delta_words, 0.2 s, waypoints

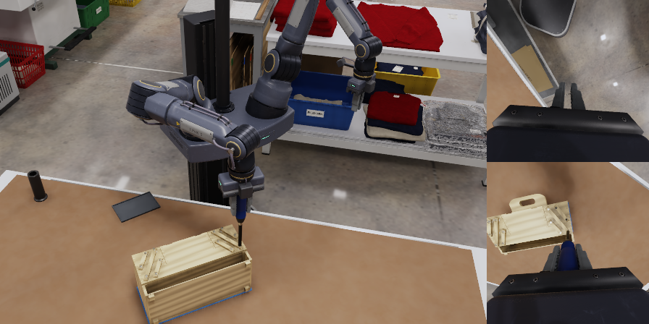R 8 886 927, 0 100 0, 95 0 32, 30. L 418 874 1445, -1 100 0, 67 1 74, 11. Base. Camera 1186, 1 62 79, 100 -2 0

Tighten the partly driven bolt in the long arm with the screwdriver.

R down 5 close 29 L right 0
